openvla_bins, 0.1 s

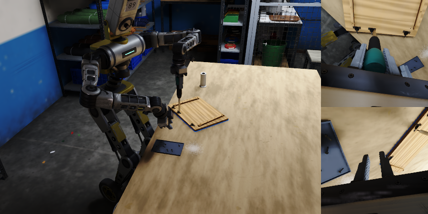R 50 91 1436, 36 49 79, 2 -86 52, 22. L 104 -123 1548, 5 86 52, 33 47 -82, 36. Base. Camera 888, -4 -86 -51

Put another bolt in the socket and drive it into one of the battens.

124 133 123 122 134 147 70 128 128 128 128 128 128 60 128 128 128
